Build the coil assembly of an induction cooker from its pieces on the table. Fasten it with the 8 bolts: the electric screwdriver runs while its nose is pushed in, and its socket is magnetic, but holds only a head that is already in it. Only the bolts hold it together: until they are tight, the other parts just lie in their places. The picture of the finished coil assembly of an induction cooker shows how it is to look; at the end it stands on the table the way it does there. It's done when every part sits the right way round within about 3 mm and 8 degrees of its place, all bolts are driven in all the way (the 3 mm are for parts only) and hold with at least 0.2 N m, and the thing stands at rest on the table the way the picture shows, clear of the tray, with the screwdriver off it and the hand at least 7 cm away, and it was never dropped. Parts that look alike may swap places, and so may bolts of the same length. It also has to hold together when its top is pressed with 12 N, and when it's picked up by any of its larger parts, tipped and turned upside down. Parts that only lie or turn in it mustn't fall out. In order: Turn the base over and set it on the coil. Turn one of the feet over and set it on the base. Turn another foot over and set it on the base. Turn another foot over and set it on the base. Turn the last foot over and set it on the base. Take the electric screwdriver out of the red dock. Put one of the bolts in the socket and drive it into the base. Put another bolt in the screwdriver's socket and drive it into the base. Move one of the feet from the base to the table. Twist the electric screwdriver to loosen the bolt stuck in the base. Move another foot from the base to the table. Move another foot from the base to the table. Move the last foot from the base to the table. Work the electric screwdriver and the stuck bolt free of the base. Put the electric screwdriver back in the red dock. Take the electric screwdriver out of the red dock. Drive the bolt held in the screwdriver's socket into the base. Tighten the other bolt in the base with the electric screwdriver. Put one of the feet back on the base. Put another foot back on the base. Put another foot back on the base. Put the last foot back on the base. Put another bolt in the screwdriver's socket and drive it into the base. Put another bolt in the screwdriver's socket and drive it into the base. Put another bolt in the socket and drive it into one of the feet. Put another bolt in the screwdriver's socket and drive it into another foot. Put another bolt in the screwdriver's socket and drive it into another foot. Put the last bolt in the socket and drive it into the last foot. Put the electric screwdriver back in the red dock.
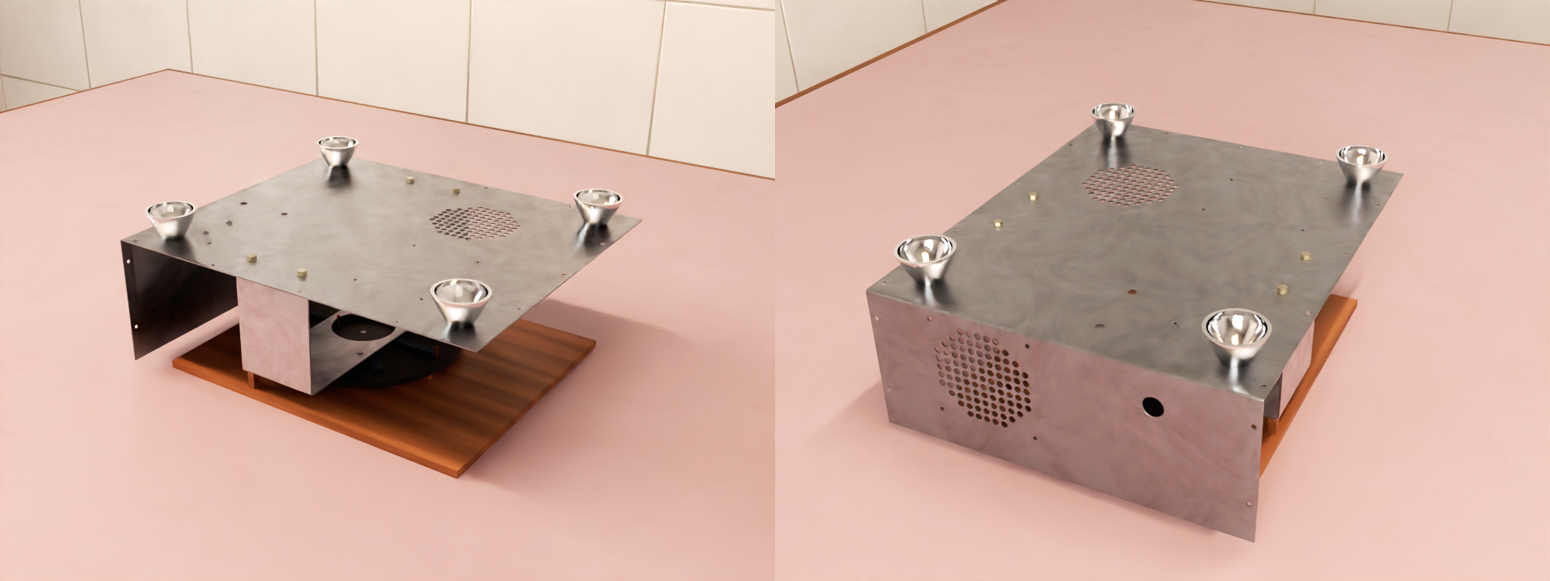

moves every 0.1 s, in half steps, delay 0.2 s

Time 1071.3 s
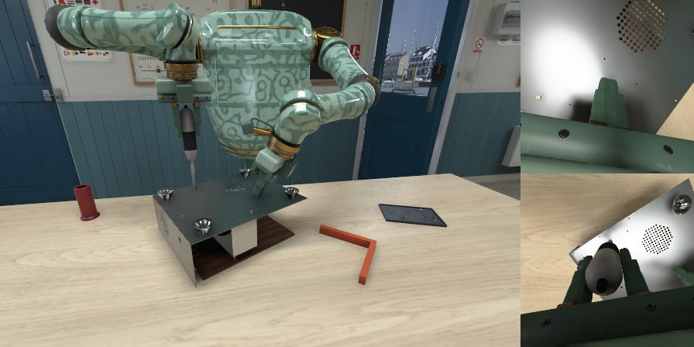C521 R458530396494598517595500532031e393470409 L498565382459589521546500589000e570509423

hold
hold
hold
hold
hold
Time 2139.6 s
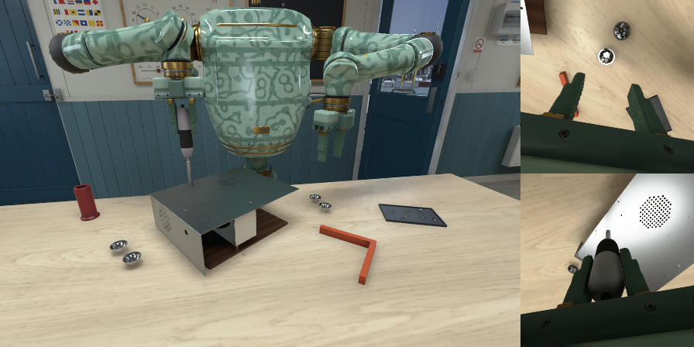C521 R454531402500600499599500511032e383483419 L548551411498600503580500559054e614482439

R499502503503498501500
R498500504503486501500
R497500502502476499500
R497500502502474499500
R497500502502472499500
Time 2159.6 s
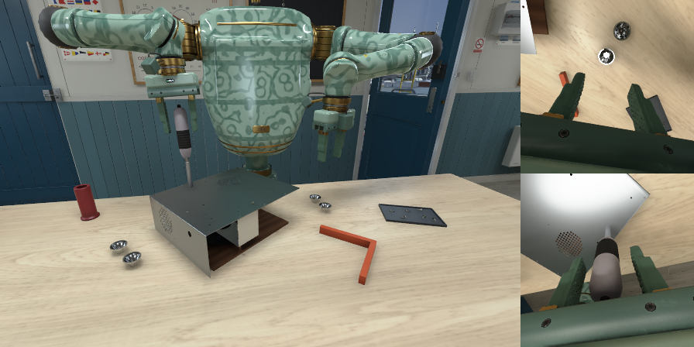C521 R452529399506600496401506489056e380468421 L548551411498600503580500559054e614482439

hold
hold
hold
hold
hold
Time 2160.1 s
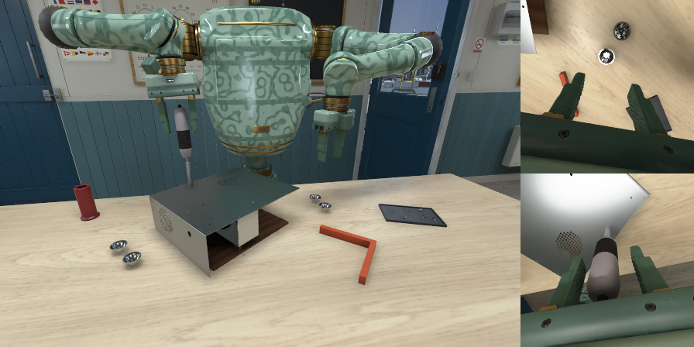C521 R452529399506600496401506489056e380468421 L548551411498600503580500559054e614482439

hold
hold
hold
hold
hold
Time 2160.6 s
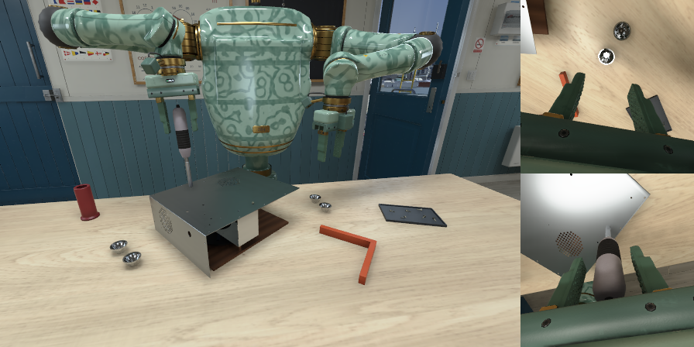C521 R452529399506600496401506489056e380468421 L548551411498600503580500559054e614482439

hold
hold
hold
hold
hold
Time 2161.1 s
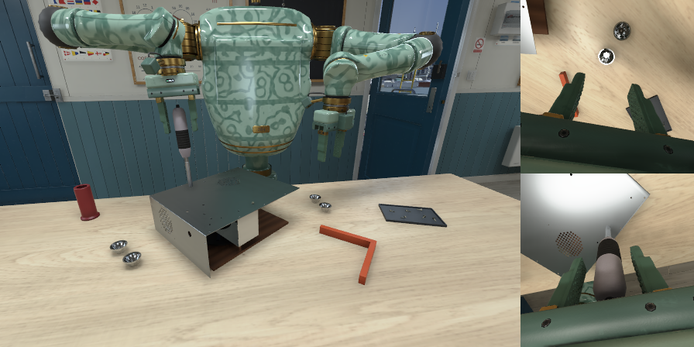C521 R452529399506600496401506489056e380468421 L548551411498600503580500559054e614482439

hold
hold
hold
hold
hold
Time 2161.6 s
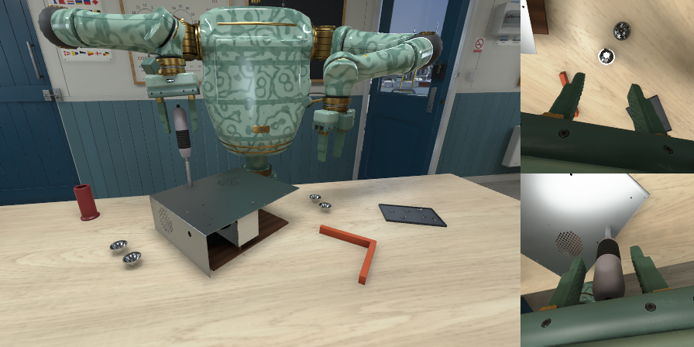C521 R452529399506600496401506489056e380468421 L548551411498600503580500559054e614482439

hold
hold
hold
hold
hold
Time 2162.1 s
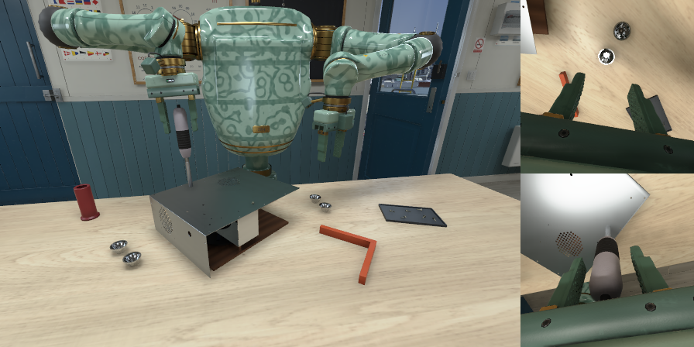C521 R452529399506600496401506489056e380468421 L548551411498600503580500559054e614482439

hold
hold
hold
hold
hold
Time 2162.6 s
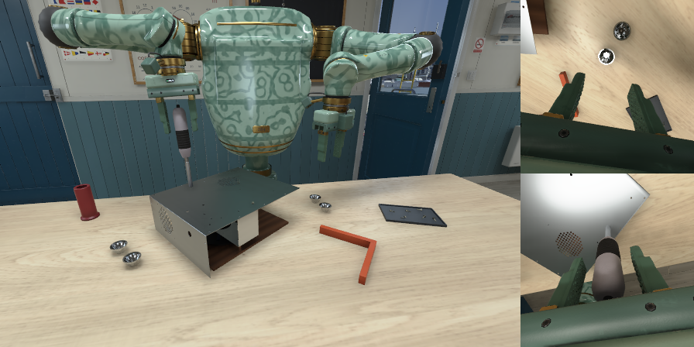C521 R452529399506600496401506489056e380468421 L548551411498600503580500559054e614482439

hold
hold
hold
hold
hold
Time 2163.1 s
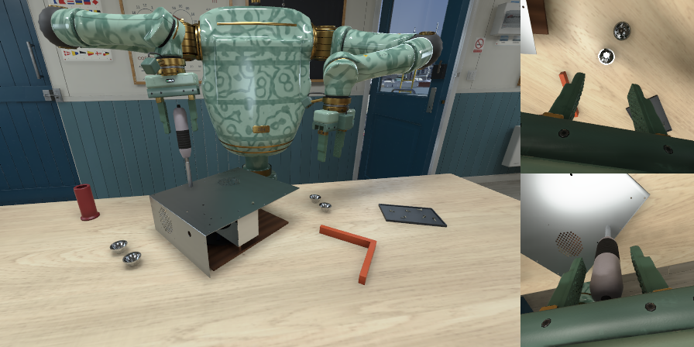C521 R452529399506600496401506489056e380468421 L548551411498600503580500559054e614482439

hold
hold
hold
hold
hold
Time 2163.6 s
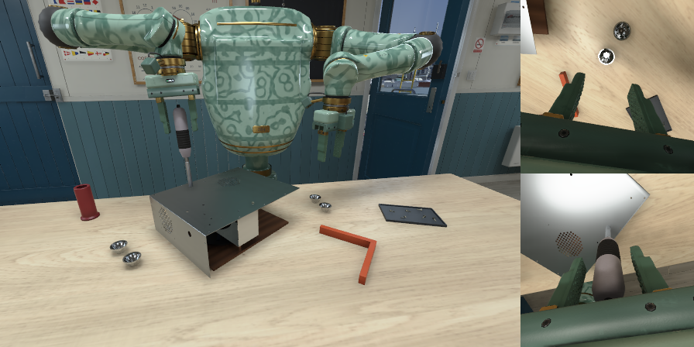C521 R452529399506600496401506489056e380468421 L548551411498600503580500559054e614482439

hold
hold
hold
hold
hold
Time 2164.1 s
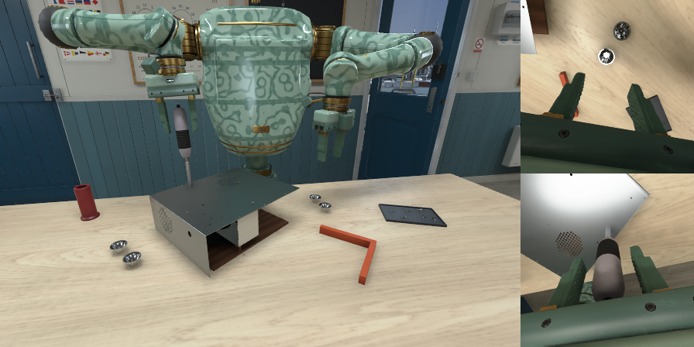C521 R452529399506600496401506489056e380468421 L548551411498600503580500559054e614482439

hold
hold
hold
hold
hold
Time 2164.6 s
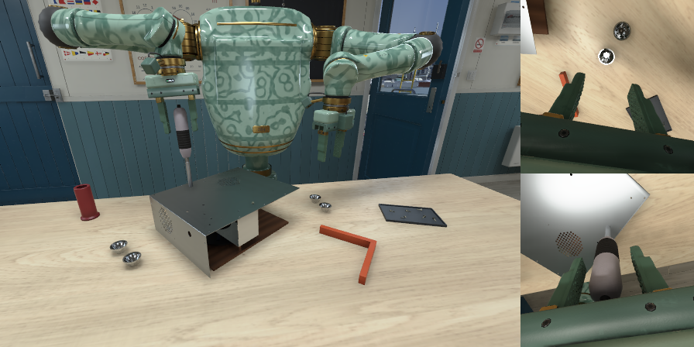C521 R452529399506600496401506489056e380468421 L548551411498600503580500559054e614482439

hold
hold
hold
hold
hold
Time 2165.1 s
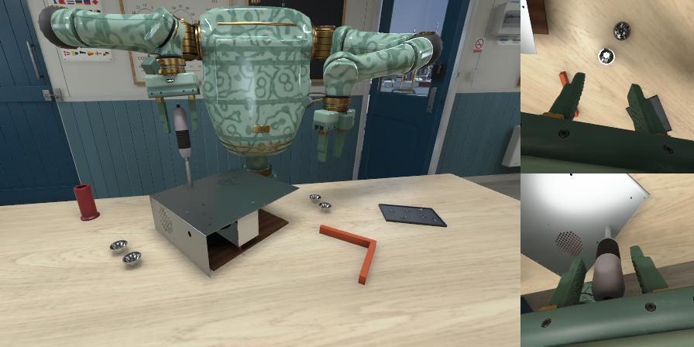C521 R452529399506600496401506489056e380468421 L548551411498600503580500559054e614482439

hold
hold
hold
hold
hold
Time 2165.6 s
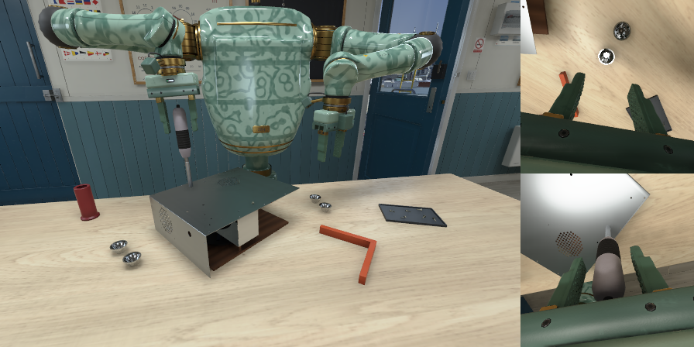C521 R452529399506600496401506489056e380468421 L548551411498600503580500559054e614482439

hold
hold
hold
hold
hold
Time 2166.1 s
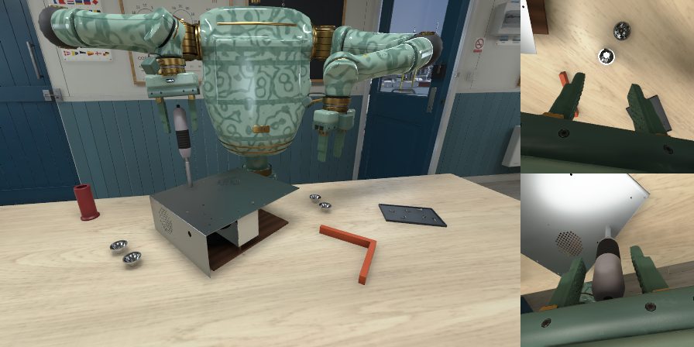C521 R452529399506600496401506489056e380468421 L548551411498600503580500559054e614482439

hold
hold
hold
hold
hold
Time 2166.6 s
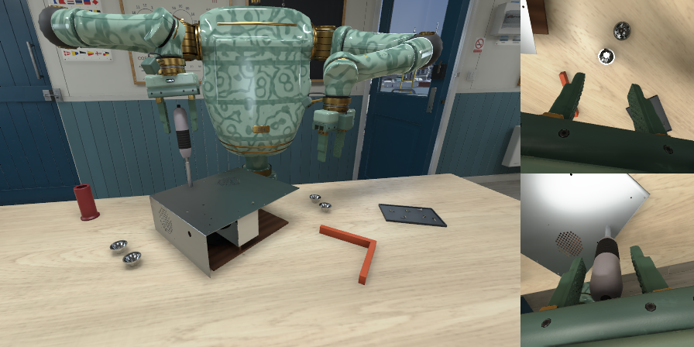C521 R452529399506600496401506489056e380468421 L548551411498600503580500559054e614482439

hold
hold
hold
hold
hold
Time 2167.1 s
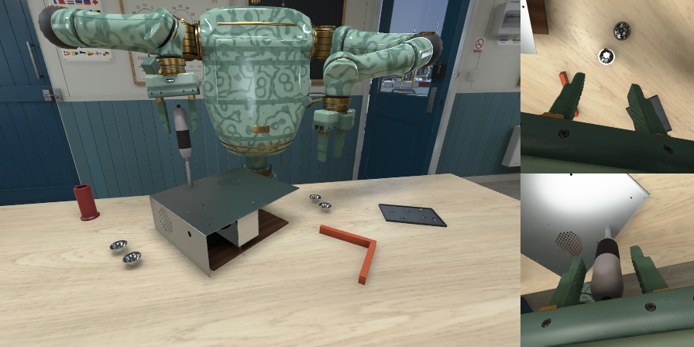C521 R452529399506600496401506489056e380468421 L548551411498600503580500559054e614482439

hold
hold
hold
hold
hold
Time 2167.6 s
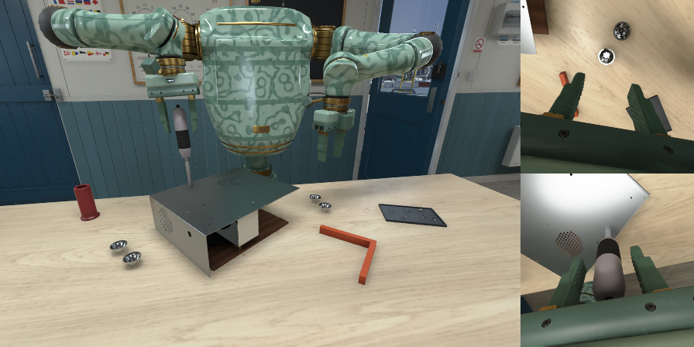C521 R452529399506600496401506489056e380468421 L548551411498600503580500559054e614482439

hold
hold
hold
hold
hold
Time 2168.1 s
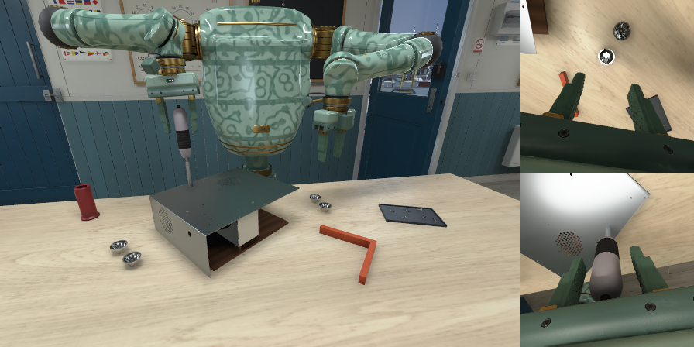C521 R452529399506600496401506489056e380468421 L548551411498600503580500559054e614482439

hold
hold
hold
hold
hold
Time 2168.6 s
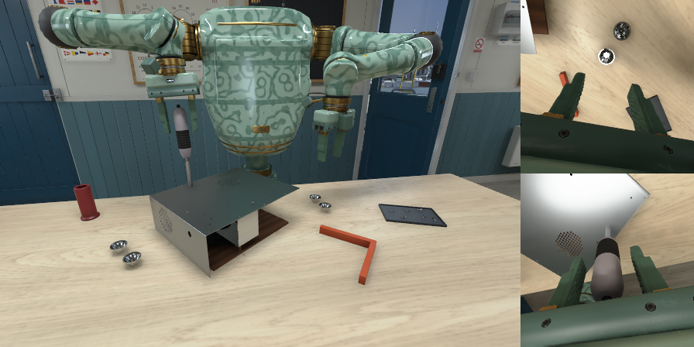C521 R452529399506600496401506489056e380468421 L548551411498600503580500559054e614482439

hold
hold
hold
hold
hold
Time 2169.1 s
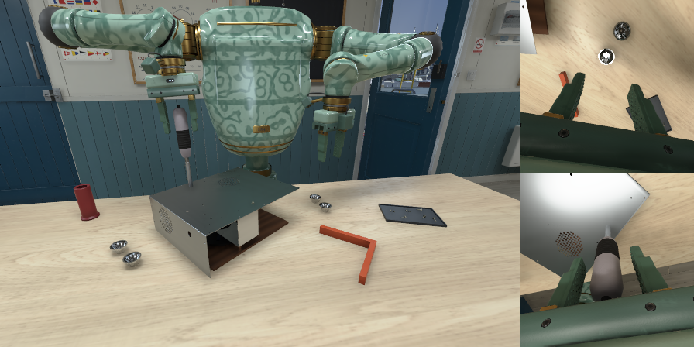C521 R452529399506600496401506489056e380468421 L548551411498600503580500559054e614482439

hold
hold
hold
hold
hold
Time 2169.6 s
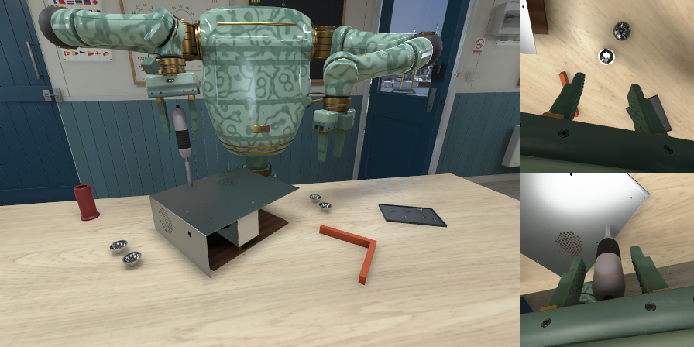C521 R452529399506600496401506489056e380468421 L548551411498600503580500559054e614482439

hold
hold
hold
hold
hold
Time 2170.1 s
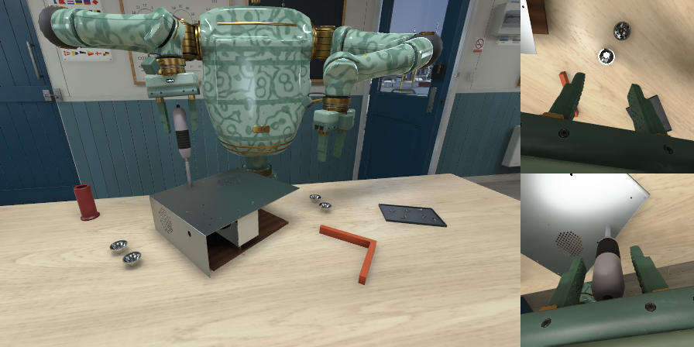C521 R452529399506600496401506489056e380468421 L548551411498600503580500559054e614482439

hold
hold
hold
hold
hold
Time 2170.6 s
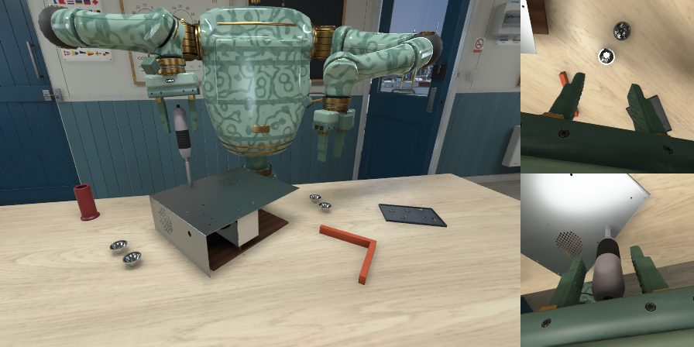C521 R452529399506600496401506489056e380468421 L548551411498600503580500559054e614482439

hold
hold
hold
hold
hold
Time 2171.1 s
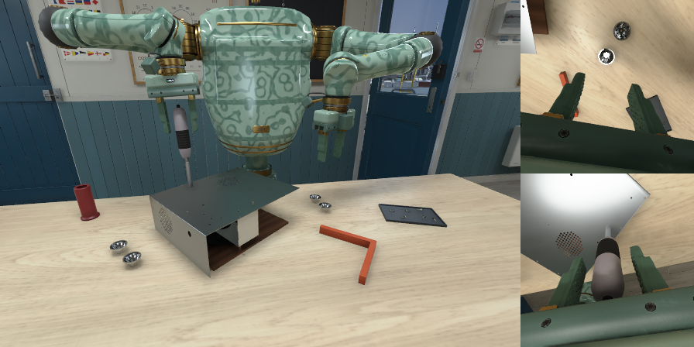C521 R452529399506600496401506489056e380468421 L548551411498600503580500559054e614482439

hold
hold
hold
hold
hold
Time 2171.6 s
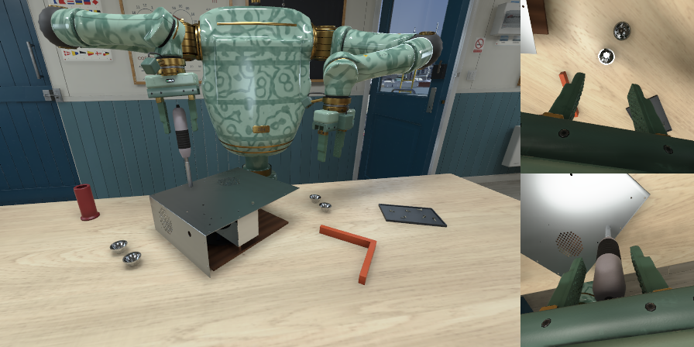C521 R452529399506600496401506489056e380468421 L548551411498600503580500559054e614482439

hold
hold
hold
hold
hold
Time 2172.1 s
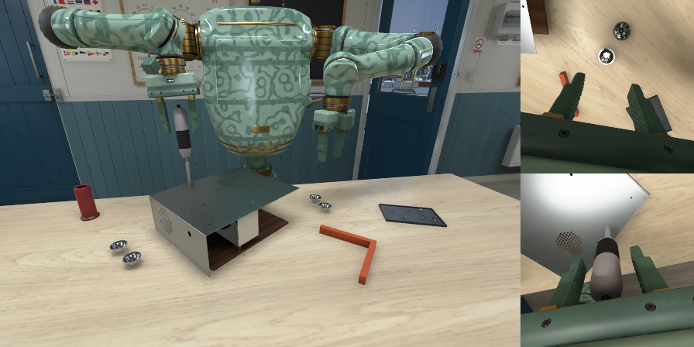C521 R452529399506600496401506489056e380468421 L548551411498600503580500559054e614482439

hold
hold
hold
hold
hold
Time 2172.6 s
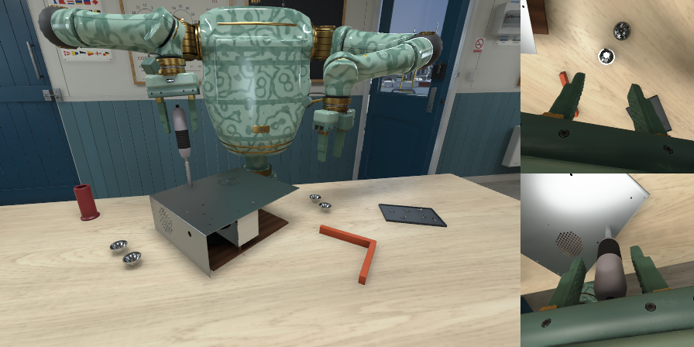C521 R452529399506600496401506489056e380468421 L548551411498600503580500559054e614482439

hold
hold
hold
hold
hold
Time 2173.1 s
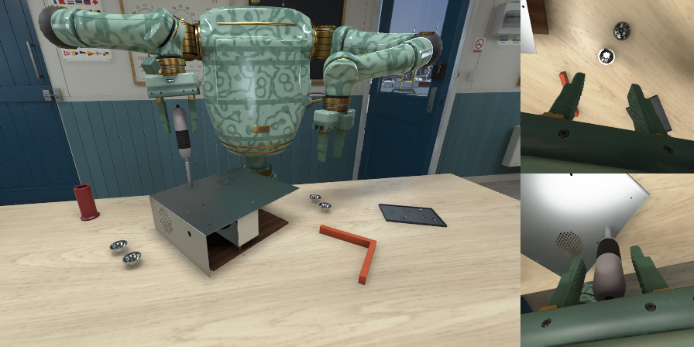C521 R452529399506600496401506489056e380468421 L548551411498600503580500559054e614482439

hold
hold
hold
R500500500500500500503
R500502500500514500500
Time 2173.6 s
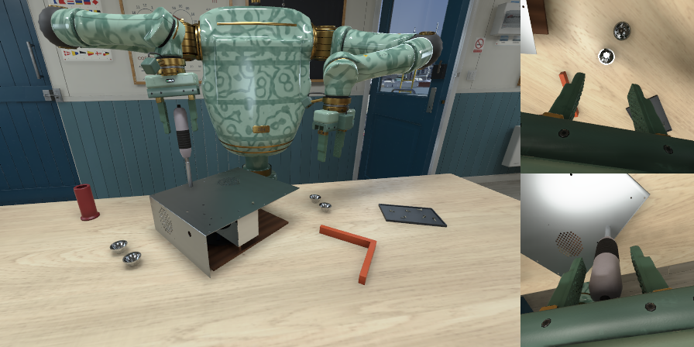C521 R452529399506600496401506489056e380468421 L548551411498600503580500559054e614482439

R499502503501530502495
R499502503501536502500
R500502500501536502500
R499502503501536502500
R499500503501536502500
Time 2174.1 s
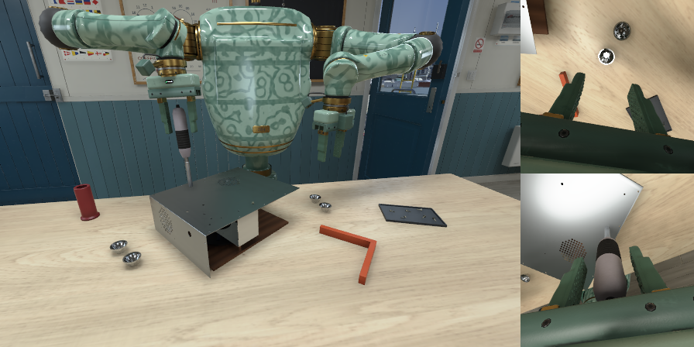C521 R452530399504600496401505514054e380469420 L548551411498600503580500559054e614482439

R500500500501536502500
R500502500503536501500
R499502503503536501500
R498500504503536501500
R499500503503536501500
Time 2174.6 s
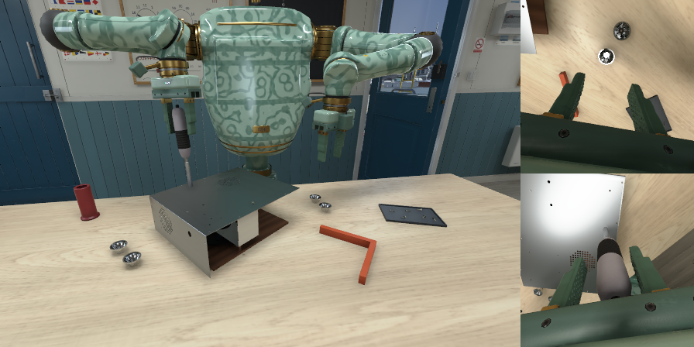C521 R452530399501600497414503551054e382470419 L548551411498600503580500559054e614482439

R499500503501536502500
R499502503501536502500
R500502504502536499500
R500500504502536499500
R499500503503536501500
